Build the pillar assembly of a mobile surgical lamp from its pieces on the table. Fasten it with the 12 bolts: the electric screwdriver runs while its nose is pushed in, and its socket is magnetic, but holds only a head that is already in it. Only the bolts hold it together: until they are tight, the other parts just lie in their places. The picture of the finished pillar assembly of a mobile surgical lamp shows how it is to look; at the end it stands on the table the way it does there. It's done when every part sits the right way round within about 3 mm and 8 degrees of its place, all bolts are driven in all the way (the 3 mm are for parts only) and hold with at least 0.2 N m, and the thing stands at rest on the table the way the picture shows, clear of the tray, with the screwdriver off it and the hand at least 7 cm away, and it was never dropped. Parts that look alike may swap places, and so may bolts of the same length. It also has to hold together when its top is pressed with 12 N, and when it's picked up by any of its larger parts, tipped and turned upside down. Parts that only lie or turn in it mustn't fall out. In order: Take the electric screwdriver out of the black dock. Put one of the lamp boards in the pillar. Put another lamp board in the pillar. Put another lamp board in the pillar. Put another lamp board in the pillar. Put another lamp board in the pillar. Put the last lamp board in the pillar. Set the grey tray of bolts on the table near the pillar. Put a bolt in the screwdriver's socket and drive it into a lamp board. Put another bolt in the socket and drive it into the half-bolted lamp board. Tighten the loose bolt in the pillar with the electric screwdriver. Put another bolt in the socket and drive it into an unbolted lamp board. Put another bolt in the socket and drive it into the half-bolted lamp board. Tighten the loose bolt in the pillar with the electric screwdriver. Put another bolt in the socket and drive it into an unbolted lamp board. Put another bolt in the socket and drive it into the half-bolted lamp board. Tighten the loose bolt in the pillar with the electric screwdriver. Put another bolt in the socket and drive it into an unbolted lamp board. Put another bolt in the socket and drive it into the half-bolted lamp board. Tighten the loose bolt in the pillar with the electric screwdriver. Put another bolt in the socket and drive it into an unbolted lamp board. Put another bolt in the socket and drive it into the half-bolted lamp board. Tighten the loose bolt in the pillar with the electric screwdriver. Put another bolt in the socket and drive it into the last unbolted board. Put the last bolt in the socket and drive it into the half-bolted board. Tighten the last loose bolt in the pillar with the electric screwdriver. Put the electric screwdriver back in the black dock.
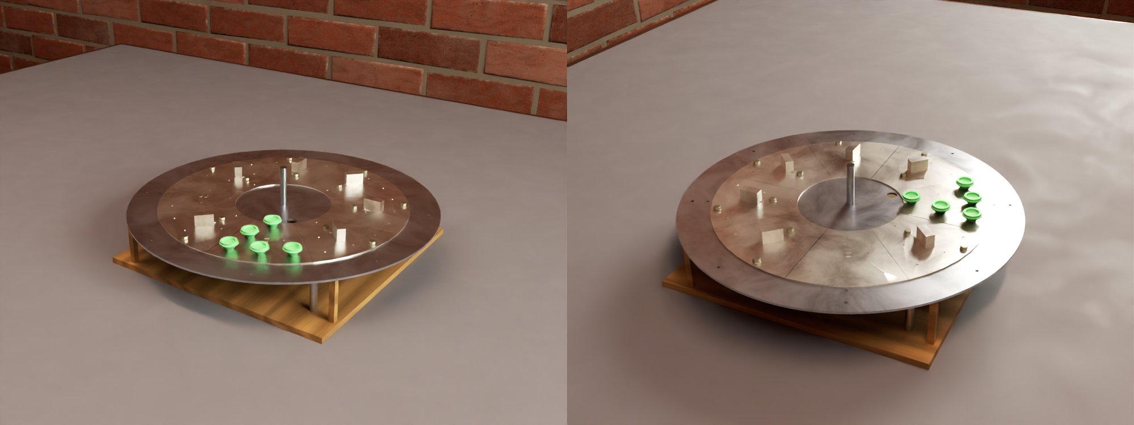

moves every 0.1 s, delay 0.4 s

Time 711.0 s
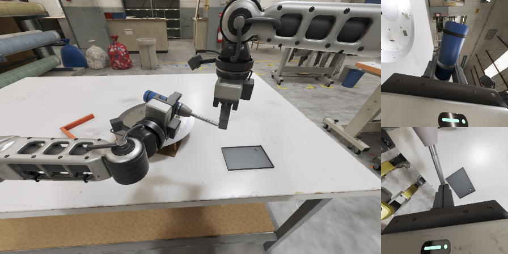C538 R521561324499600500532500595001e587511296 L491552343531500595523403493033e402549286 E496538

hold
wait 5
R500500500
hold
hold
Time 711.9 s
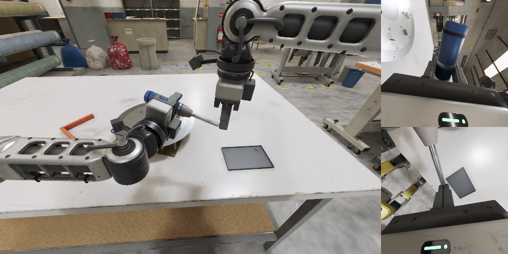C538 R521561324499600500532500595001e588511296 L491552342531500595523403493033e402549286 E496538

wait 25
R500500500500500500517
hold
hold
hold
hold
hold
hold
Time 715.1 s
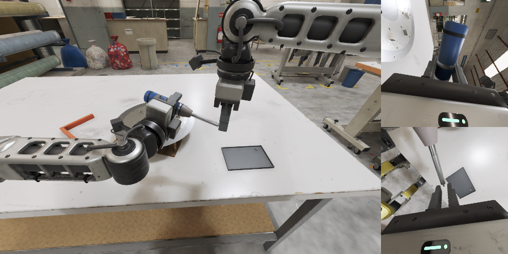C538 R521561324499600500532500595018e588511296 L491552342531500595523403493033e402549286 E496538

hold
R501500500500499500500 L499499500
R504502500500498500500 L496499501
R508504500500496500491 L493498502500500502500
R512507501500489500500 L488496504502500507500
R516511504500481500500 L483494506504500512500e484484491
R518515507500472500500 L478493507507501518500
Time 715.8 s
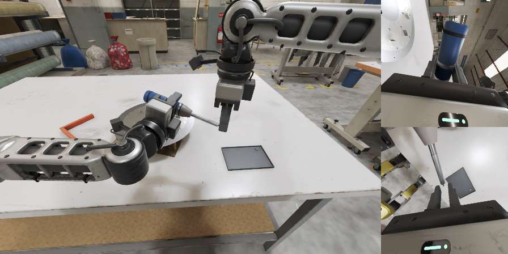C538 R521561324499600500530500595018e588511296 L490552343531501595523403493033e401549286 E496538

R519518509500465500500 L474492507509501524500
R519519510500460499500 L471492507510501528500
R519520511500458499500e510512496 L470491507510501529500
R520521512500457500500 L470491508511501529500e480477477
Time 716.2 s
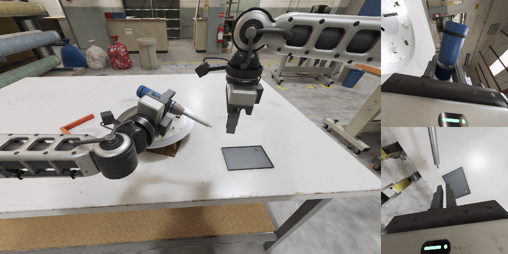C538 R528566326499600500504500600009e593515294 L483550345532500595539409487033e395543282 E496538

R521521513500457500500 L471491508511502530500
R521520514501457500500 L472491508511502530500
R520519513501457500500 L471493508511501530500
R521519513500457500500 L474496507510501528500
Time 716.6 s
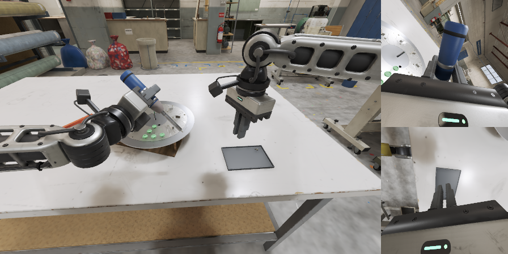C538 R536574330500600499447501585009e598521293 L471547348534499594572436473033e385534273 E496538

R521520513500457500500 L477500507509501524500
R521520513500457500500 L483507505507501518500
R520519512501457500500e505507496 L489512503504500512500
R519518511501461500500 L495516501502500507500e499504500
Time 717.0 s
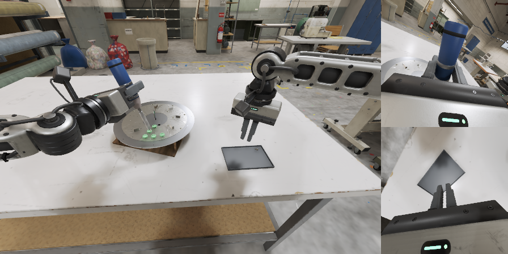C538 R545583336500600499407500537009e601527291 L459544351537500593591478464033e379528263 E496538

R516515510501466500500e503505498 L497515500
R511511507500475500500 L499511500e501503502
R507508504500484499500 L500509500
R503502502501492500500 L501501500
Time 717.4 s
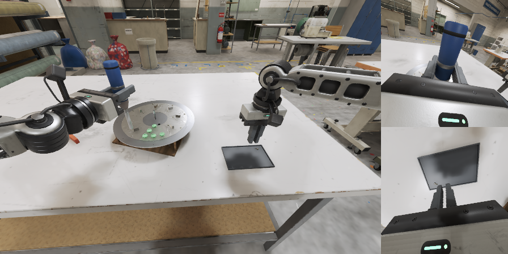C538 R553591341500600499403500477009e604529289 L454549353538501593593499462033e378529260 E496538

R501501500500497500500
hold
hold
hold
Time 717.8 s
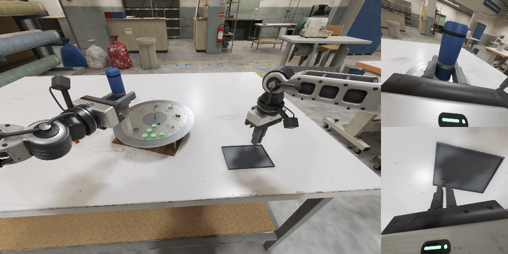C538 R557594343500600500412500452009e604531289 L454552353538501593593499462033e378530261 E496538

L500499500
R500500500
hold
L500499500
hold
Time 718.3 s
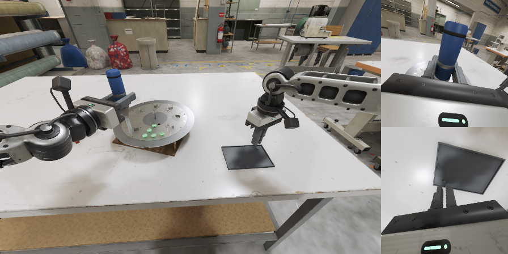C538 R557594343500600500412500452009e604531289 L454552353538501593593499462033e378530261 E496538

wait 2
R500500500500504500500
R500500499500508500500
R500500499500516500500
R501501499500523500500
R501501499500530500500
R501501499500535500500
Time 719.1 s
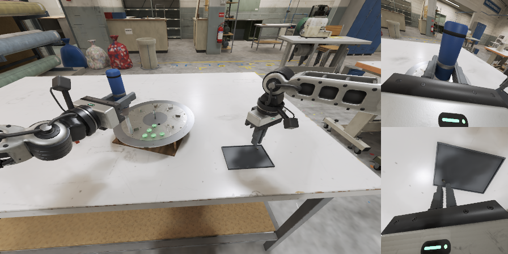C538 R557594343500600500410500457009e604531289 L454552353538501593593499462033e378530261 E496538

R501501499500537500500
R501501499500537500500
R501501498500538500500
R501501498500538500500e501497499
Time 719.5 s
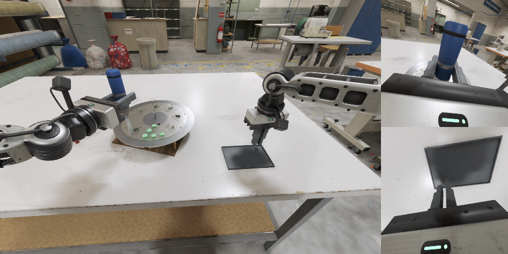C538 R557594343500600499400500497009e604532289 L454552353538501593593499462033e378530261 E496538

R501501498500538500500
R500501498500538500500
R501501498500538500500
R501501499500537500500
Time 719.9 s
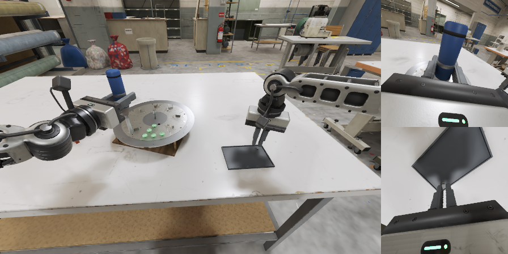C538 R557595342500600499414500550009e605532289 L454552353538501593593499462033e378530261 E496538

R502501499500537500500
R502501499500538500500
R501501499500538500500
R501501499500538500500e501497499
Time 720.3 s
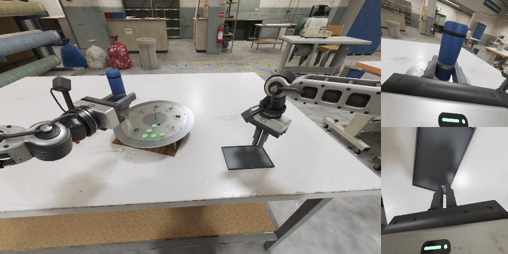C538 R558595341500600499453501588009e605532288 L454552353538501593593499462033e378530261 E496538

R501501499500538500500
R501500498500537499500
R501501498500533499500
R501501499500528500500
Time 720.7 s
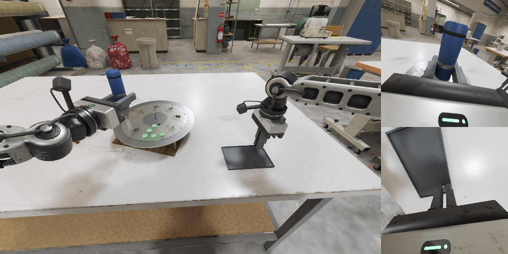C538 R558596341500600499507501600009e606532288 L454552353538501593593499462033e378530261 E496538

R501501499500521500500
R500502499500513500500
R500503499500506500500
R501505499
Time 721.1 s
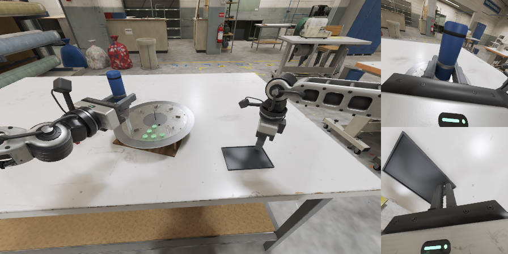C538 R559597341500600500553500585009e606532287 L454553353538501593593499462033e378531261 E496538

R501506500
R500506500
R500504500
R500502500
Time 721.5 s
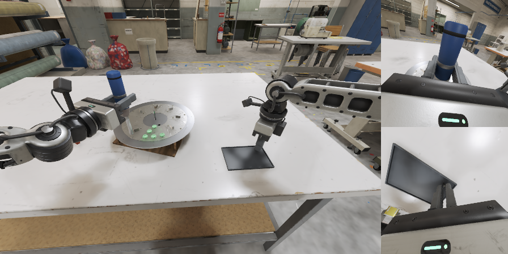C538 R559598340500600499563500577009e606533287 L454553353538501593593499462033e378531261 E496538

R500501500
hold
hold
hold
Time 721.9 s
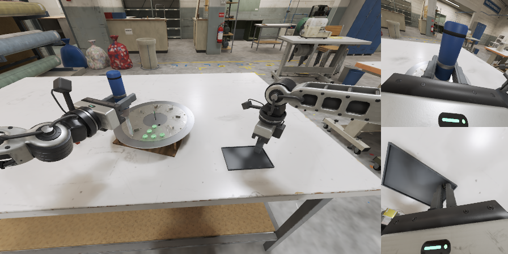C538 R559600340500600499563500578009e606534287 L454553353538501593593499462033e378531261 E496538

hold
hold
R500501500500500500497
hold
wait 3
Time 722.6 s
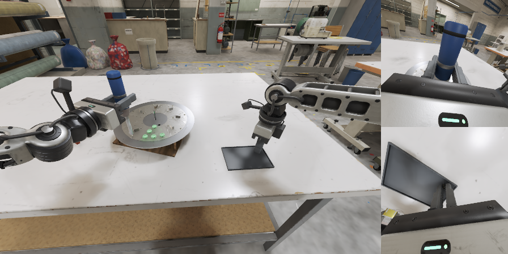C538 R559600340500600500563500578009e606534287 L454553353538501593593499462033e378531261 E496538

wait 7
R499500499
R499498499
R500496498
R500495496
R499495493
R497497491
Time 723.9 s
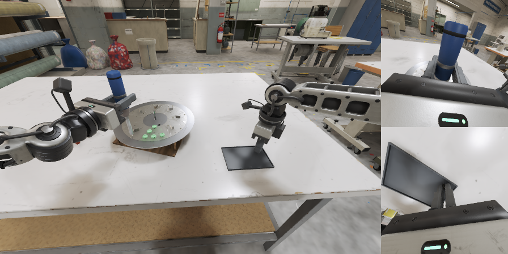C538 R559600340500600499563500578007e606534287 L454553353538501593593499462033e378531261 E496538

R497500490
R498503492
R498504494
R499504497
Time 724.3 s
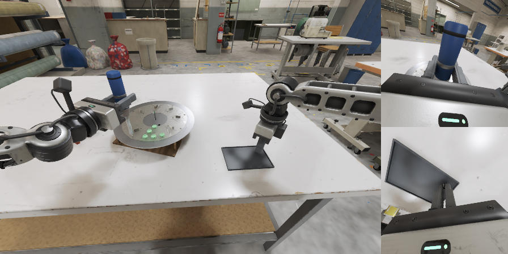C538 R558598337500600500563500578007e608533286 L454553353538501593593499462033e378531261 E496538

R500503499500500500506
R500502500
hold
hold
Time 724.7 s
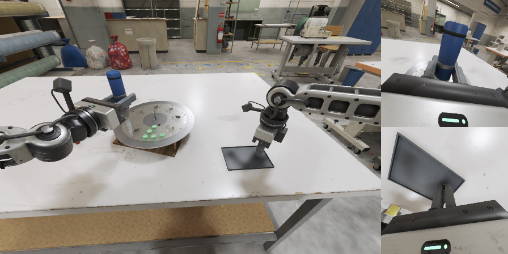C538 R557599335500600500563500578007e608533285 L454553353538501593593499462033e378531261 E496538

hold
hold
hold
hold
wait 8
